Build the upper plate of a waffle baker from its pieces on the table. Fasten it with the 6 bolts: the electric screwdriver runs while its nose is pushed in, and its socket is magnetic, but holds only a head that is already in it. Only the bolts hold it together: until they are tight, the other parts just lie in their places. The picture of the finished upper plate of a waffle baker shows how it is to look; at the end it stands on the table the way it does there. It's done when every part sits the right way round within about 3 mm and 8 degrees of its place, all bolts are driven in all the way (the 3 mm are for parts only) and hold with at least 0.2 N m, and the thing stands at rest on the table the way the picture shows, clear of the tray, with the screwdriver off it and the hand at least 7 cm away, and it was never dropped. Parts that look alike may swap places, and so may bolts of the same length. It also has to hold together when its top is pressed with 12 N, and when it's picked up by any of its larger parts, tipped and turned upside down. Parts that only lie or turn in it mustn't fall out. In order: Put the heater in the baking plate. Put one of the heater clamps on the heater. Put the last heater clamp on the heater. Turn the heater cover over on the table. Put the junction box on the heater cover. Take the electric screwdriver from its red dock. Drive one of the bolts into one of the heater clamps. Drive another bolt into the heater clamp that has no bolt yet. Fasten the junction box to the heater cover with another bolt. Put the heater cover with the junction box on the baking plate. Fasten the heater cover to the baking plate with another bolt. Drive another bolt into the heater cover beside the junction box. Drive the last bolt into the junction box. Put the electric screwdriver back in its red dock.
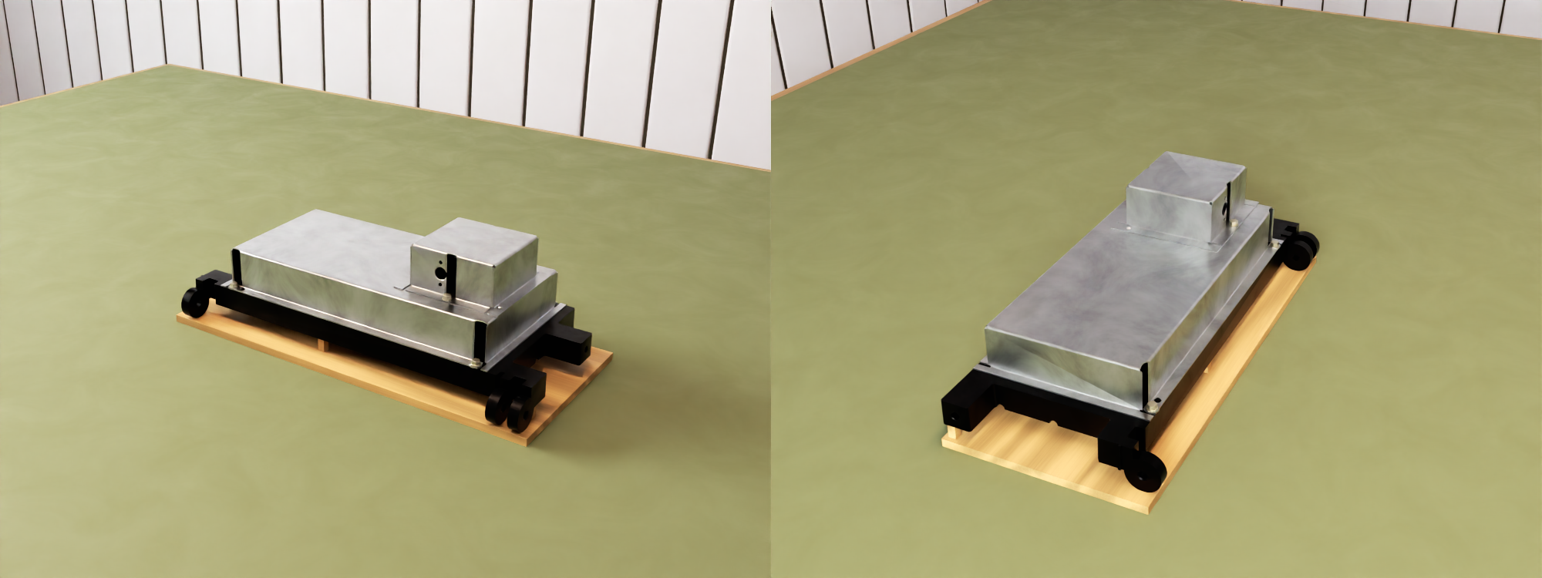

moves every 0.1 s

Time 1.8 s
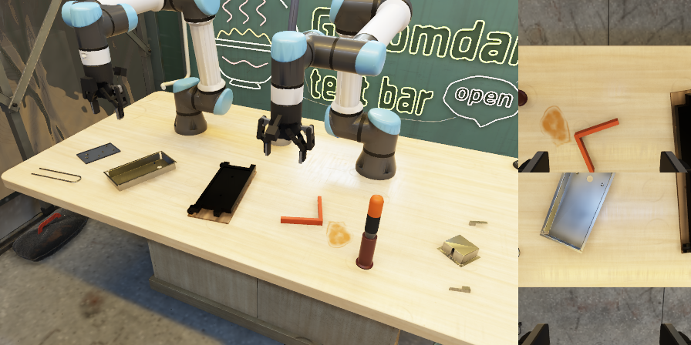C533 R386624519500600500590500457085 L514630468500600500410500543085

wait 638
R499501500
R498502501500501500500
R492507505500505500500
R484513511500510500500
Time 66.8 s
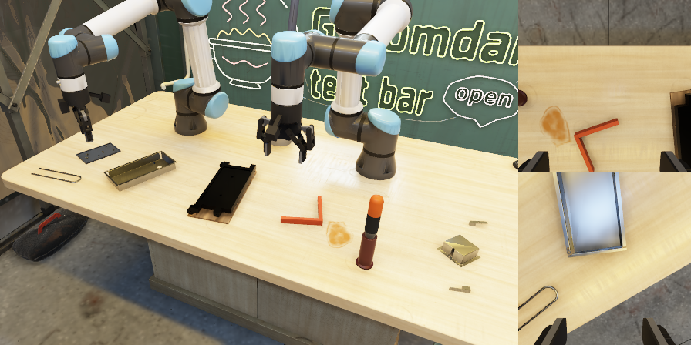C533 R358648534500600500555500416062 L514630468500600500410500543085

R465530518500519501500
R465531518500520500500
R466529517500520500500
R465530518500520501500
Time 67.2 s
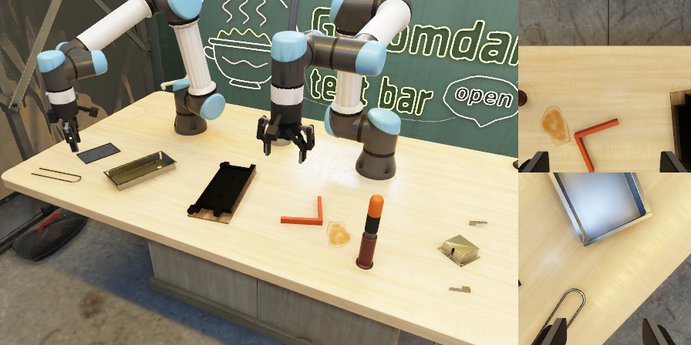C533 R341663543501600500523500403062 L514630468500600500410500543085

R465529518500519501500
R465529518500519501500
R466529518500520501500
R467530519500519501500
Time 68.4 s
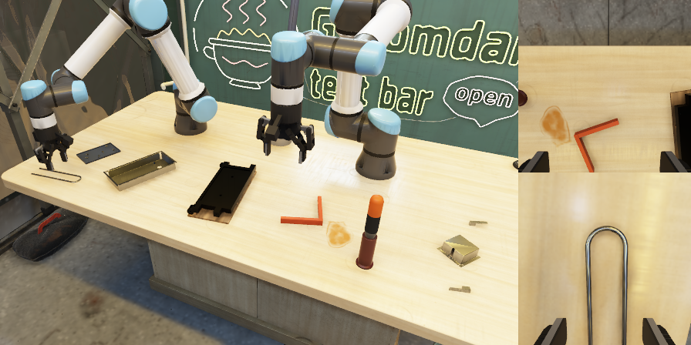C533 R312690559500600500469500405062 L514630468500600500410500543085

hold
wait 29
R500501500
R499504500
R499510500
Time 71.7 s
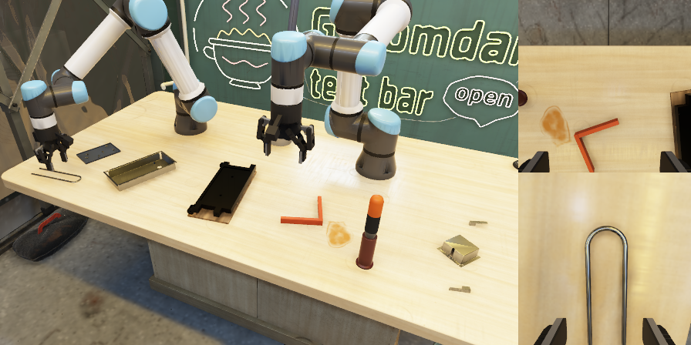C533 R312691559500600500469500405062 L514630468500600500410500543085

R498516499500499500500
R498519499
R499519499
R500513499
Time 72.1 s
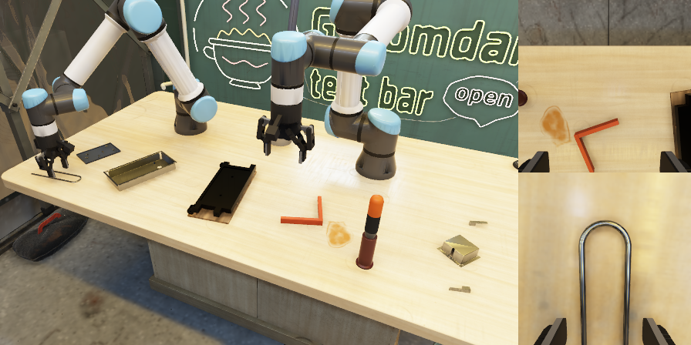C533 R312698558500600500470500405062 L514630468500600500410500543085

R501508500
R500504500
R500503500
R499501500
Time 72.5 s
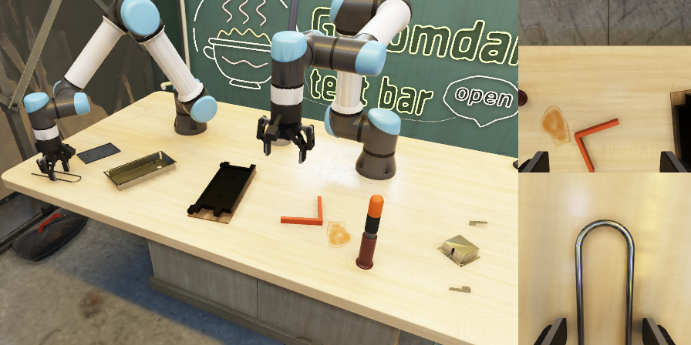C533 R312701558500600500470500405062 L514630468500600500410500543085

hold
R500500500500500500468
hold
hold
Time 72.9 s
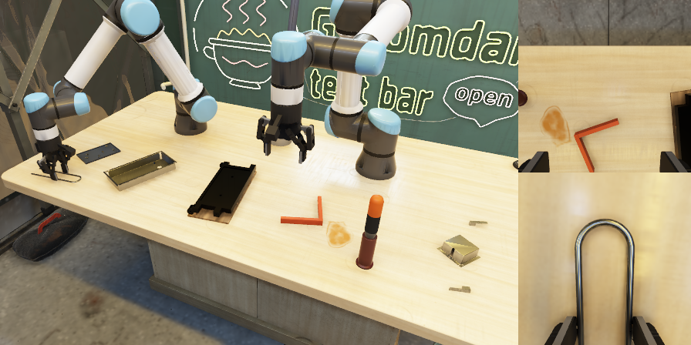C533 R312701558500600500470500405044 L514630468500600500410500543085

hold
hold
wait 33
R500499500
R500498500 L502499499500501500500
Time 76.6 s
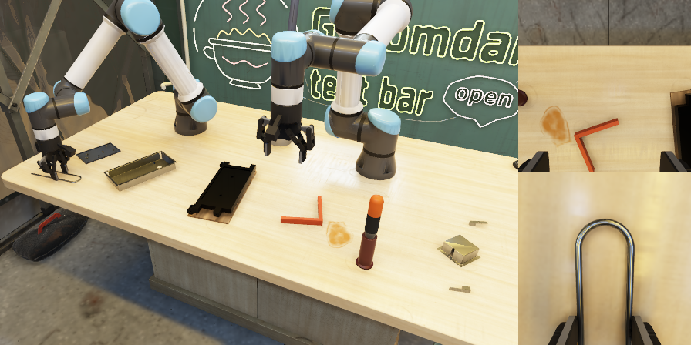C533 R312701558500600500470500405044 L514630468500600500410500543085

R501491500 L506498494500503499500
R502482500500499500500 L512498487500504499500
R509476500500497500500 L519498481500507499500
R519475499500495500500 L526498476500511498500
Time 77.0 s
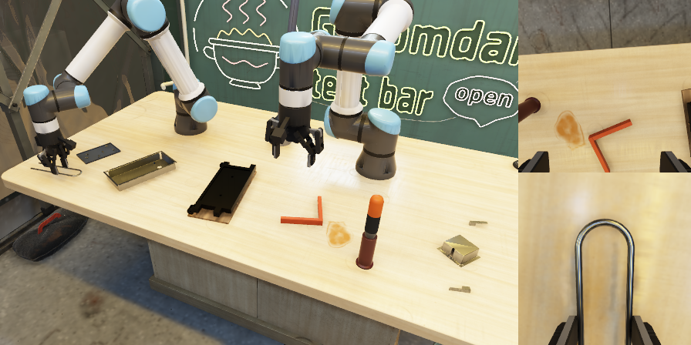C533 R315693558500600500472500404044 L520629461502600500414501551085

R531479496500491500500 L531499472500513497500
R540486494501488500500 L533501470500514497460
R547491492501487500500 L536504471500514497460
R550492492500487499500 L538506473500514497460
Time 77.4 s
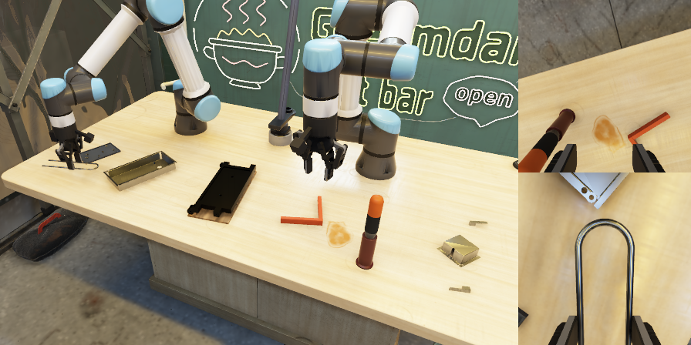C533 R333687555499600500490500401044 L535630449505600500427504568039

R552493493500486499500 L540509475500514497465
R551494495500485499500 L539512478500514496500
R549494496500485499500 L537514481500513496500
R550494494500485499500 L536514482500513497500
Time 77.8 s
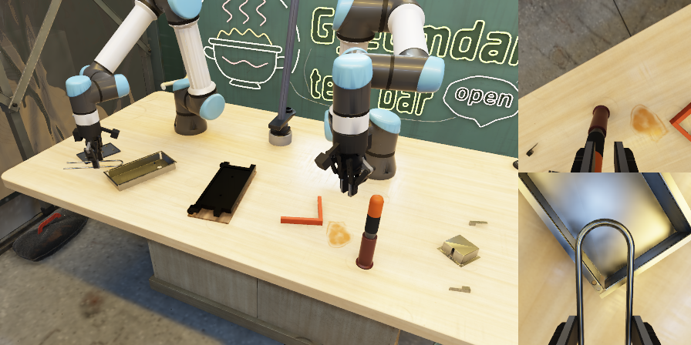C533 R355684553499600500512500401044 L552636439510600499443506582016

R552494492500485500500 L534515483500513497500
R555495491500484500500 L533518484501513497500
R557496491500484499500 L533519485501512497500
R559497492500483499500 L535519485500512497500
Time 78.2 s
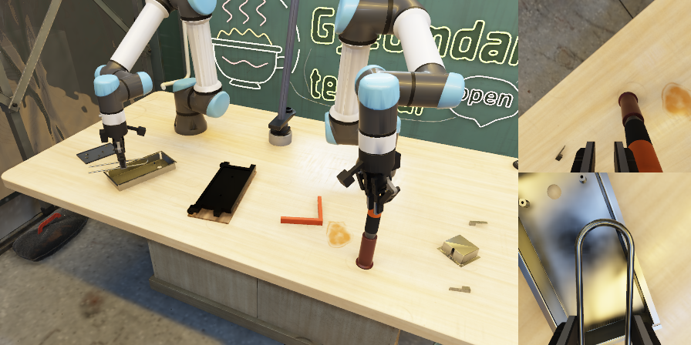C533 R380682549499600500536500407044 L567643432513599499460507591016

R559497492500482499500 L536520486500512497500
R557497491500482499500 L537522488501512496500
R558498491500483499500 L538524489501512496500
R560500491500483499500 L540524490501513497500
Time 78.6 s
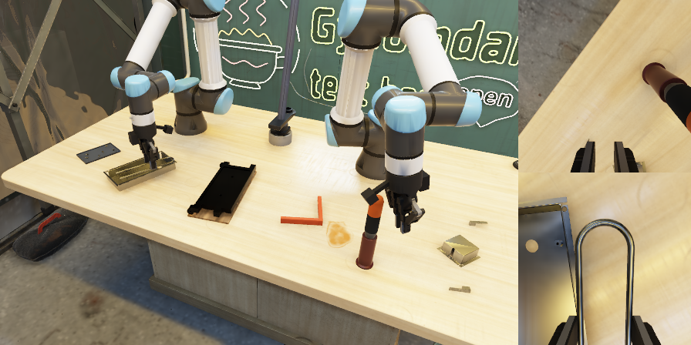C533 R405682545499600500560500420044 L584653427517598497478506597016

R559501492500483499500 L540525491502513497500
R556501493500484499500 L538527492502512497500
R553501494499485499500 L536529494501511497500
R551502494499485499500 L534530497501511497500
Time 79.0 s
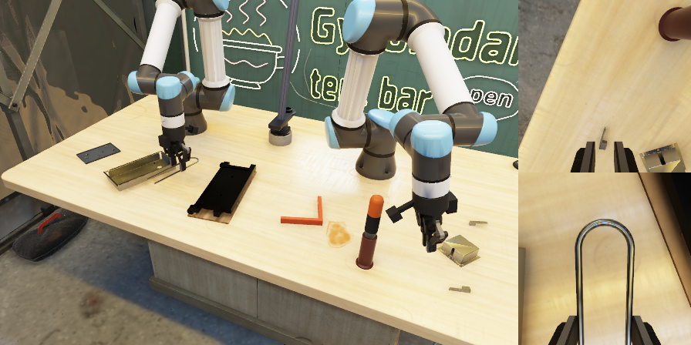C533 R430682543499600500577500437044 L600665424520598497496504600016

R551502493500485499500 L533531499501511497500
R549501493500486499500 L531529500501509497500
R549500494500486499500 L529529501501508497500
R549502494500485499500 L527530501501508497500
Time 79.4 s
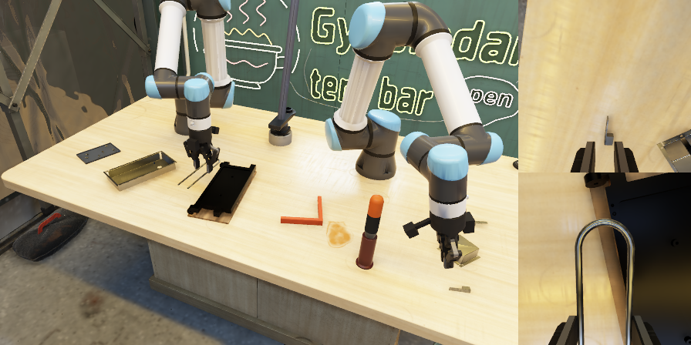C533 R452683540499600500589501455044 L614678424524597496511501599016

R546504493500486499500 L523528501501507498500
R543506493500488499500 L518525502501505499500
R534507494499491500500 L513520502500503499500
R523507495499494500500 L508514500500502499500
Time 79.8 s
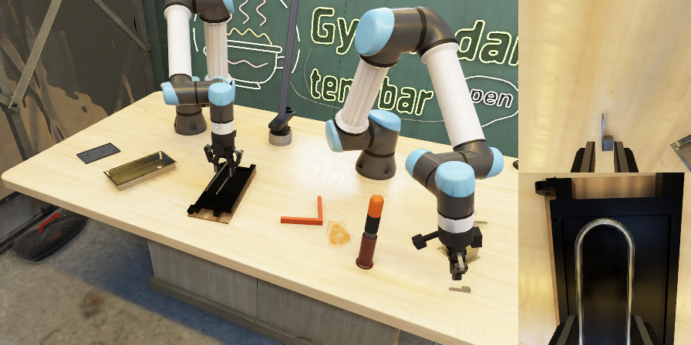C533 R468685537499600500596501471044 L621688424525597496517500598016

R511506497500497499500 L503507500
L501503500
R500501499
hold
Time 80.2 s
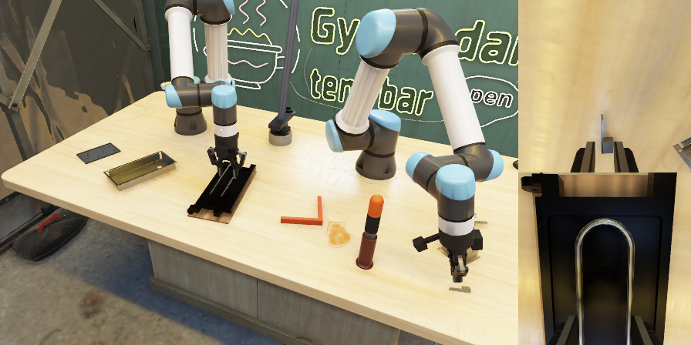C533 R470687537500600500596500472044 L622690424525597496518499598016

L500500500
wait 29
R500501500
R500503499
R500509499
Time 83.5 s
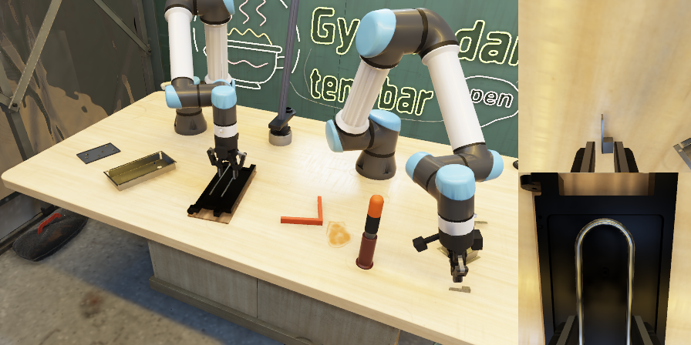C533 R470687536500600500596500472044 L622690424525597496518499598016

R499514499
R500514500
R500508500
R500504500
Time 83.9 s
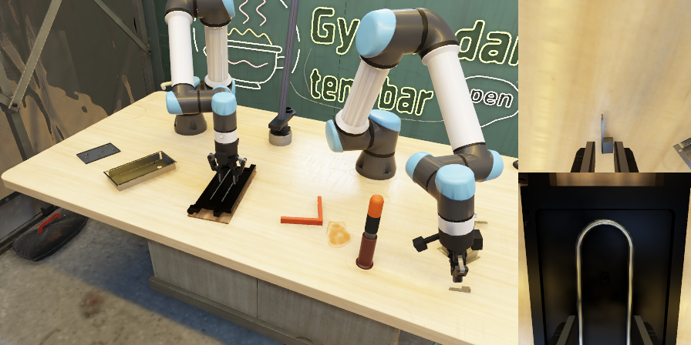C533 R470692536500600500596500472044 L622690424525597496518499598016

R500503500
hold
hold
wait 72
R500500500500500500515
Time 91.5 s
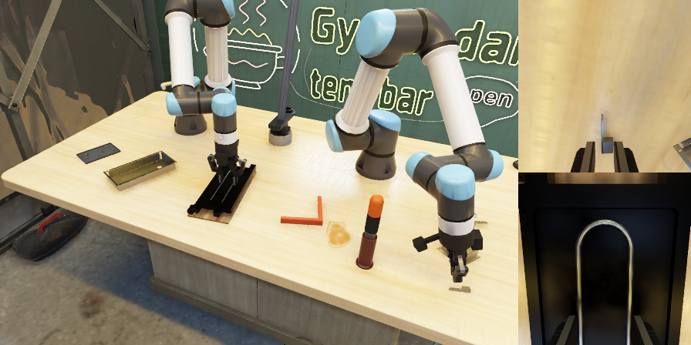C533 R470693536500600500596500472044 L622690424525597496518499598016

R500500500500500500514
hold
hold
hold
L500501500
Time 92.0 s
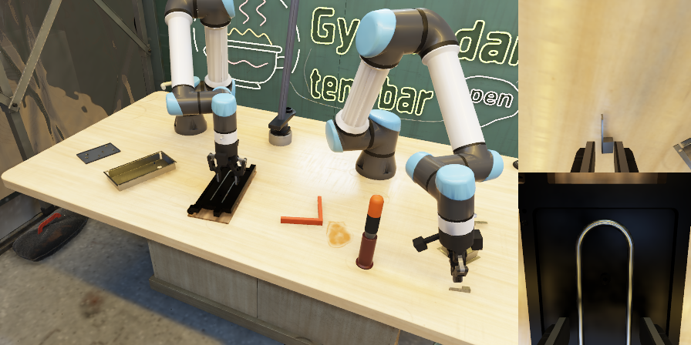C533 R470693536500600500596500472058 L622690424525597496518499598016

R500499500 L500502500
R499495500 L500507499500501500500
R499491500 L500513499
R500485500 L501516499
